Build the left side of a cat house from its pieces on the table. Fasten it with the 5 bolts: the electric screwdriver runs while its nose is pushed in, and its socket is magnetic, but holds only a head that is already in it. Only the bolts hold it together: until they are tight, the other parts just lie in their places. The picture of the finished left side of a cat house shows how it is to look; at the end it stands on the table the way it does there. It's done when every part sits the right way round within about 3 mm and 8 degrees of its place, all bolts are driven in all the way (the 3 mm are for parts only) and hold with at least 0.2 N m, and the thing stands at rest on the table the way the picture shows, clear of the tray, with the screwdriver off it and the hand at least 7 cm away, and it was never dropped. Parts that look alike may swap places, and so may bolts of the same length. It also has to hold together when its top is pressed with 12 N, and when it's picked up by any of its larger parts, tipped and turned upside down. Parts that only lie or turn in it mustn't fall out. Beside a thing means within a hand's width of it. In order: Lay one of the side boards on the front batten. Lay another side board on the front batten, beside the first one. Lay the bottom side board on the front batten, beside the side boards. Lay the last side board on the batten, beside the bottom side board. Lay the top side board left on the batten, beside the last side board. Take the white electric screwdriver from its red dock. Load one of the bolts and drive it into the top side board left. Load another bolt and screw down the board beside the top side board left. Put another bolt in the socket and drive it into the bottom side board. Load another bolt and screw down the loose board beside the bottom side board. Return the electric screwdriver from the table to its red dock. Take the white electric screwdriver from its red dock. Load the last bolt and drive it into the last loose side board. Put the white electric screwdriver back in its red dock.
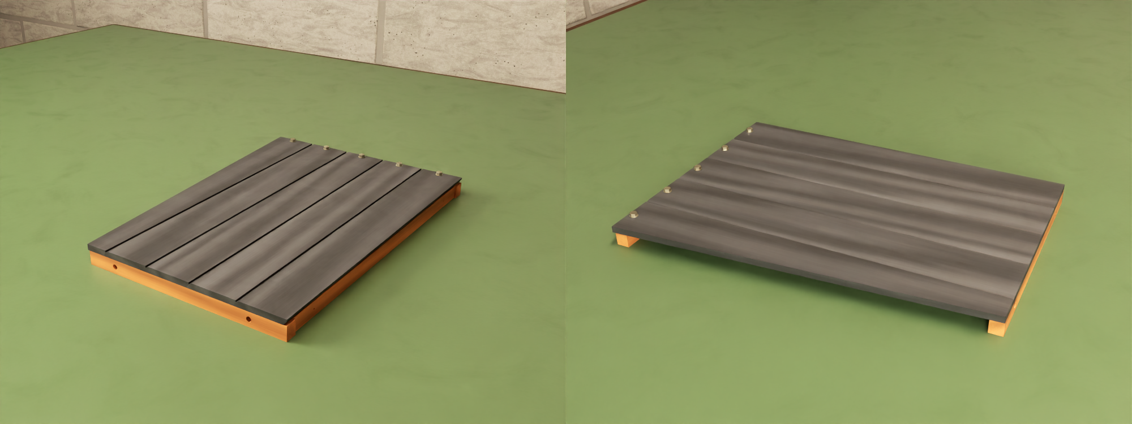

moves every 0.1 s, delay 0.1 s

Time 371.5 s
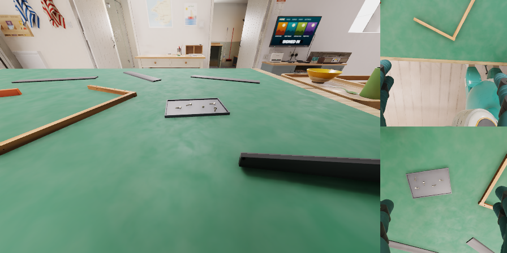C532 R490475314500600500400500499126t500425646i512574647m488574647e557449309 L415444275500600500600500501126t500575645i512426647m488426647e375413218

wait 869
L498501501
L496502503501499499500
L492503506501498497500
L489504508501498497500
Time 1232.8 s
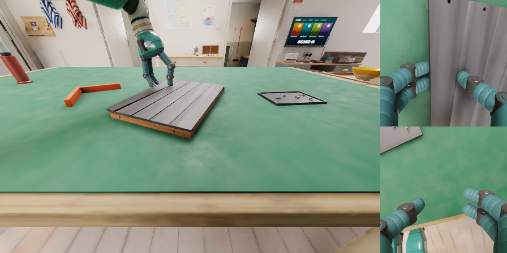C533 R601493307500600500597500478049t500467646i512532647m488532647e637439242 L478527367529595488588468465032t500525645i512476647m488475647e424465309

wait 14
Lt500500501
hold
hold
hold
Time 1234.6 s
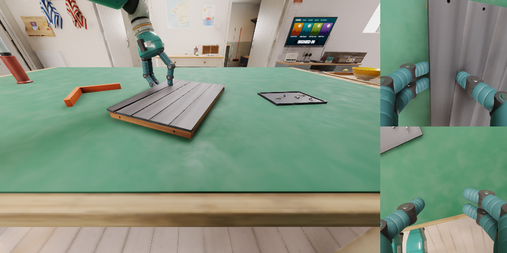C533 R601493307500600500597500478049t500467646i512532647m488532647e637439242 L478527367529595488588468465032t500525646i512476647m488475647e424465309

Lt500501500
hold
hold
hold
hold
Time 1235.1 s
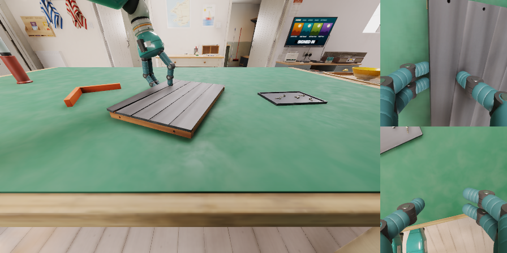C533 R601493307500600500597500478049t500467646i512532647m488532647e637439242 L478527367529595488588468465033t500525646i512476647m488475647e424465309

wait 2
Lt500501500
Lt500501499
hold
Lt500500499
Lt500499500
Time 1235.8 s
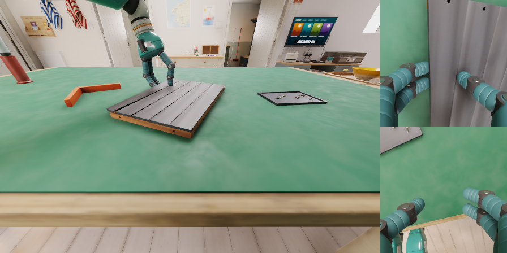C533 R601493307500600500597500478049t500467646i512532647m488532647e637439242 L478527367529595488588469465033t500525645i512476647m488475647e424465309

hold
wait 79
L499500500499501499500
L499500499499502497500
L499500499499502497500
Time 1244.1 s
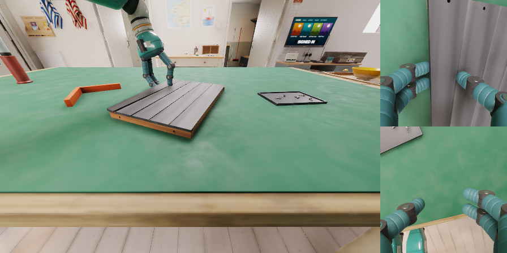C533 R601493307500600500597500478049t500467646i512532647m488532647e637439242 L478527366531594487587467464032t500525645i512476647m488475647e424466309

L499500499499501497500
hold
hold
hold
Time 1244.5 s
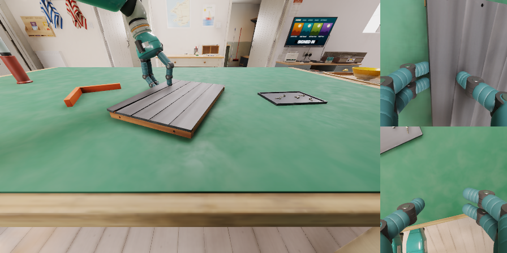C533 R601493307500600500597500478049t500467646i512532647m488532647e637439242 L477527366533593486586464463032t500525645i512476647m488475647e424466308

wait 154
Lt500501501i500499500
L499500500499500498500
L498500501498500497500t500501500m500499499
L498500501498500497500i500499500m500499500
Lt500501500i500498500
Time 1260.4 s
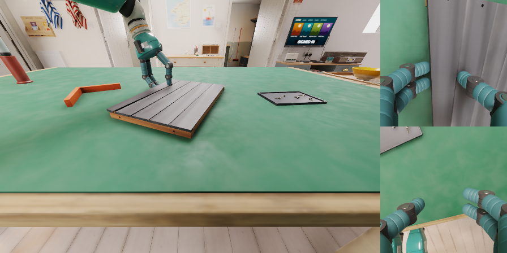C533 R601493307500600500597500478049t500467646i512532647m488532647e637439242 L477527366536592484585461464034t500526646i512475647m488475646e424467308

L499499501t500501500m500499500
L498499502t500501500i500497499m500499500
L498498502500500499500t500501500
L497497500i500500499
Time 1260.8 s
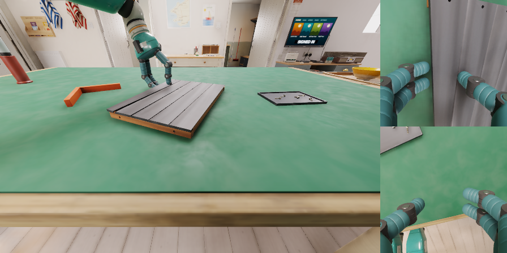C533 R601493307500600500597500478049t500467646i512532647m488532647e637439242 L476527367537592484584460464036t500527646i512473646m488474647e424467308

L494495495500500501500i500501500
L492494489501500502500
L491493484501500502500
L489494479501500503500
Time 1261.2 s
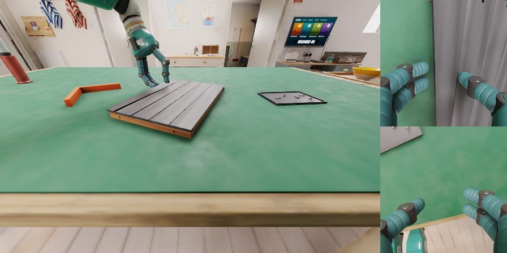C533 R601493307500600500597500478049t500467646i512532647m488532647e637439242 L474525364536592485585461464036t500528646i512474646m488474647e416465306

L488496474
L487498469500500501500
L486499466500500501500
L486499465
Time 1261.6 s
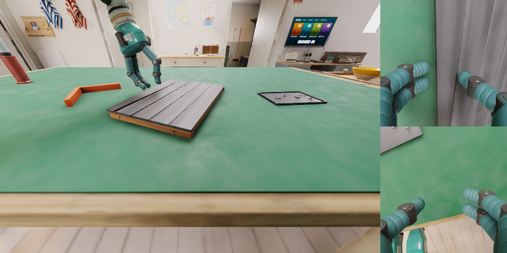C533 R601493307500600500597500478049t500467646i512532647m488532647e637439242 L468523352533593486586464463036t500528646i512474646m488474647e402463300

L486500465500500501500
L487500466
L489502468
L491503472e482493485
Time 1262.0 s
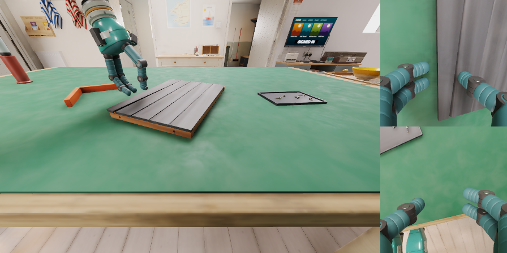C533 R601493307500600500597500478049t500467646i512532647m488532647e637439242 L463523337532594487586466463036t500528646i512474646m488474647e390461291

L494504479
L497504486
hold
L500501498500500501500
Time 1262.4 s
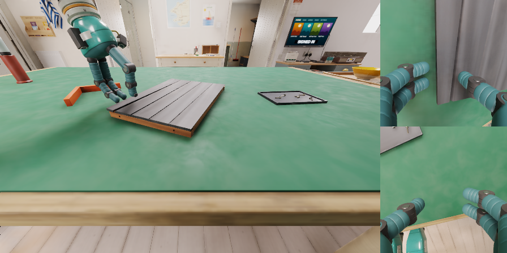C533 R601493307500600500597500478049t500467646i512532647m488532647e637439242 L460524329532594487586466463036t500528646i512474646m488474647e386459288

L500500500
hold
hold
hold
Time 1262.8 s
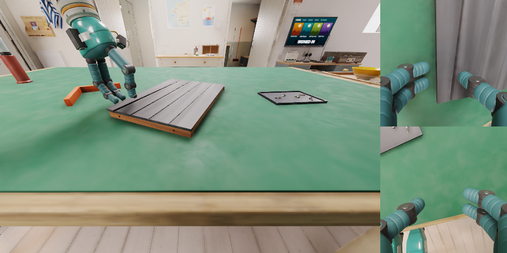C533 R601493307500600500597500478049t500467646i512532647m488532647e637439242 L460525329531594487587466463036t500528646i512474646m488474647e386459288

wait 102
L502501499
L505503497
L506504497
L505502497
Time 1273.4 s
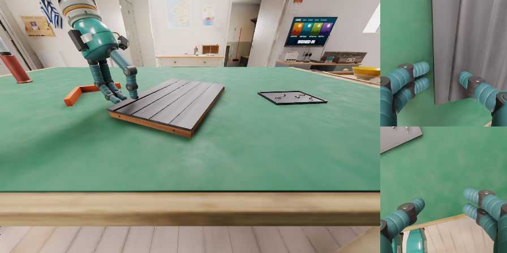C533 R601493307500600500597500478049t500467646i512532647m488532647e637439242 L462526328531594487587467463036t500528646i512474646m488474647e387460289

L504500498
L503499498
L503499499
L503500500
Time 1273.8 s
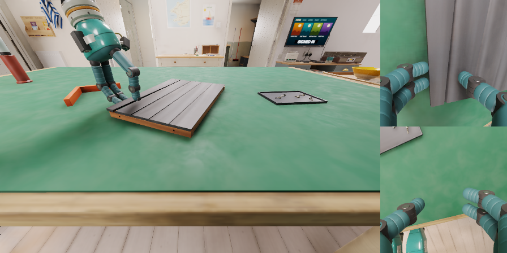C533 R601493307500600500597500478049t500467646i512532647m488532647e637439242 L463525327531594487587466463037t500528646i512473646m488474647e387460289

L502500500
hold
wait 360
L500497500
L498490501
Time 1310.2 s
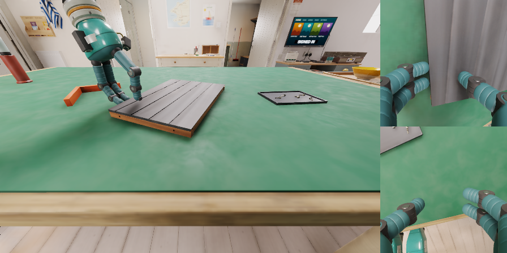C533 R601493307500600500597500478049t500467646i512532647m488532647e637439242 L464525327531594487587466463037t500528646i512474646m488474647e387460289

L496480502
L495469502
L490463503500502500500t500507500i500493500m500493500
L478463507501504502500t500510500i500490500m500490500
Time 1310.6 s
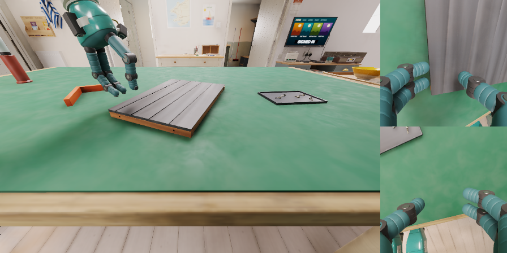C533 R601493307500600500597500478049t500467646i512532647m488532647e637439242 L462515328531594487587466463037t500528646i512474646m488473647e386455288

L468466512502506504500t500508500
L463469514503507504500
L461472515503508505500m500498500e495485491
L459473514503508505500
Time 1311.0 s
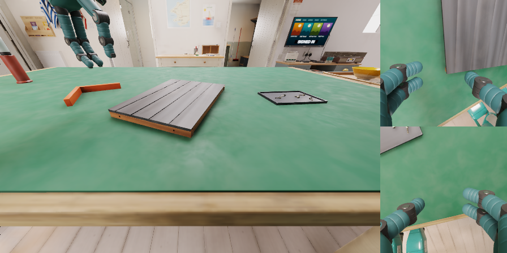C533 R601493307500600500597500478049t500467646i512532647m488532647e637439242 L448501333525596488584472454055t500536646i512465646m488464647e383448284

L459474513503508505500
L459474513504507505500
L460473514504507505500
L460472514503508506500
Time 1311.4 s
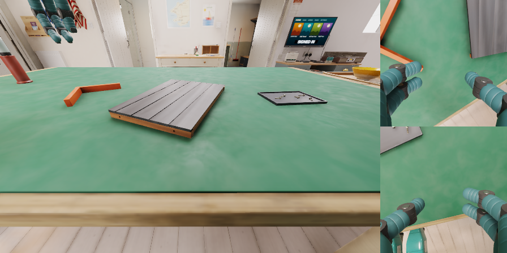C533 R601493307500600500597500478049t500467646i512532647m488532647e637439242 L430489339517598491580481443055t500537646i512464646m488464647e382444281

L460471515503508506500
L460472515504507505500
L460473515504507505500
L460474515503508505500e507487503
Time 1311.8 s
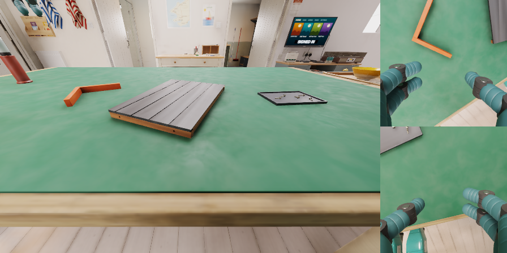C533 R601493307500600500597500478049t500467646i512532647m488532647e637439242 L412477345509599495574489434055t500537646i512464646m488464647e383440281

L463475514503508505500
L468478512503506505500
L474484509503505504500e507488502
L481488507502504503500
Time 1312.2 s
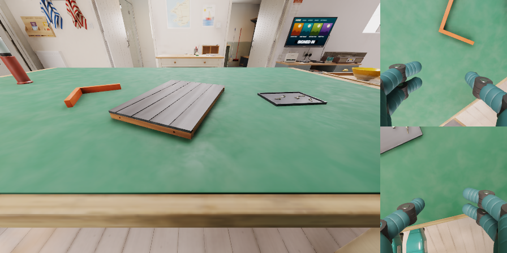C533 R601494307500600500597500478049t500467646i512532647m488532647e637439242 L396467351503600498567497426055t500537646i512464646m488464647e386435283

L488492505501502502500
L495496503501501502500
hold
hold
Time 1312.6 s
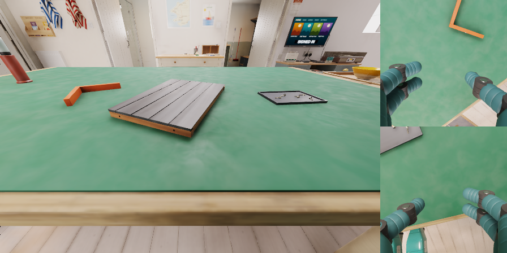C533 R601493307500600500597500478049t500467646i512532647m488532647e637439242 L392463353500600500565500424055t500537646i512464646m488464647e388433284

hold
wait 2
B502503500
B504507500
B506511500
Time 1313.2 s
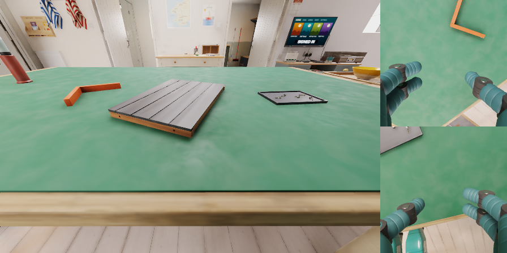C533 R600493307500600500597500478049t500467646i512532647m488532647e636439243 L392463353499600500565500424055t500537646i512464646m488464647e386433284

B509515500
B512520499
B514523499
B516526500
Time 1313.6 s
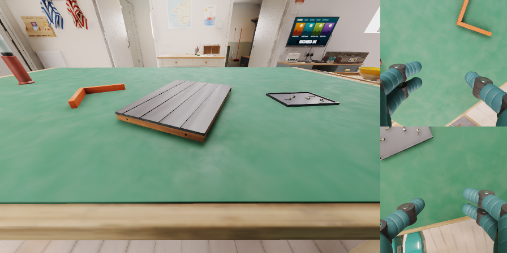C533 R599499303500600500597500477049t500467646i512532647m488532647e634445239 L391469351499600500564500424055t500537646i512464646m488464647e385439283

B517530500
B519532499
B520534499
B521536499
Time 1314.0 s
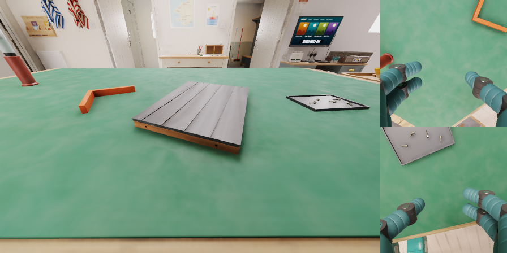C533 R595493306500600500598500478049t500467646i512532647m488532647e630439242 L386464351500600500565500424055t500537646i512464646m488464647e381433283

B522537499
B522538499
B522538500
B522537500
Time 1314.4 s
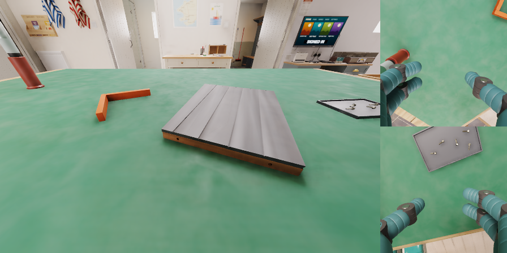C533 R594494307500600500597500477049t500467646i512532647m488532647e629440243 L386465353500600500565500424055t500537646i512464646m488464647e379434285

B522536499
B521535499
B519533499
B517530500
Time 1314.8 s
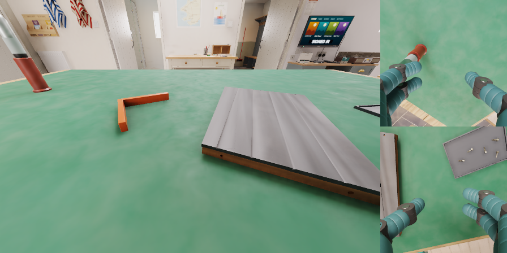C533 R596495305500600500597500476049t500467646i512532647m488532647e630441240 L388466353500600500564500423055t500537646i512464646m488464647e382435285

B516527500
B515524499
B512521499
B510517500
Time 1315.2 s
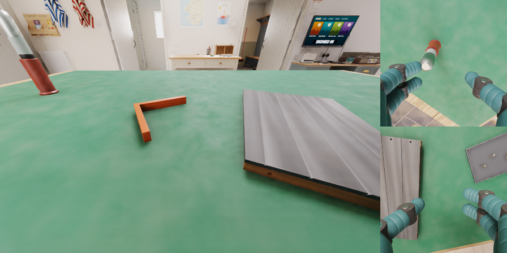C534 R597495308500600500598500479049t500467646i512532647m488532647e634441244 L388466349500600500567500425055t500537646i512464646m488464647e384435281

B507512500
B505508500
hold
hold
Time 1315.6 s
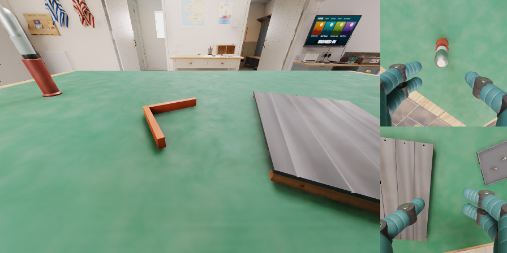C533 R598494305500600500597500477049t500467646i512532647m488532647e634440240 L390465353500600500564500424055t500537646i512464646m488464647e385434283

hold
hold
hold
hold
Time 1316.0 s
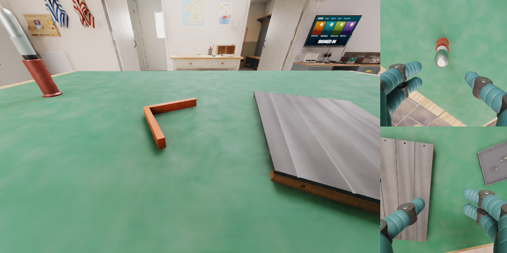C533 R599494305500600500597500477049t500467646i512532647m488532647e634440239 L390464352500600500564500424055t500537646i512464646m488464647e385434283

hold
hold
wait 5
L500503500
L499508499
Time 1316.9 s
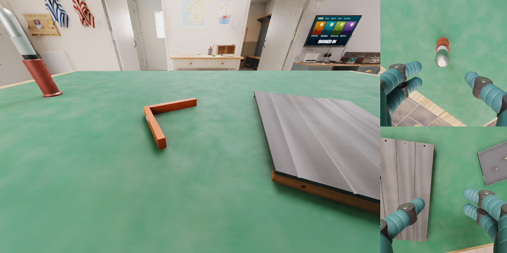C533 R599494305500600500597500477049t500467646i512532647m488532647e634440239 L390465352500600500564500424055t500537646i512464646m488464647e385434283

L498513498
L497517498
L496516499
L497513499
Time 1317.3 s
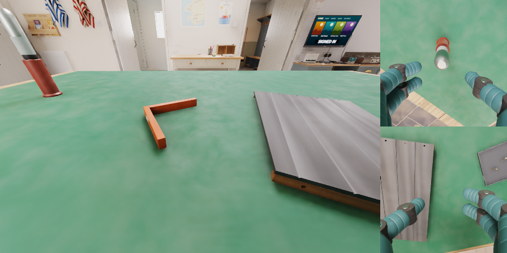C533 R599494305500600500597500477049t500467646i512532647m488532647e634440239 L389471352499600500564500424055t500537646i512464646m488464647e382437281

L499509499
hold
hold
hold
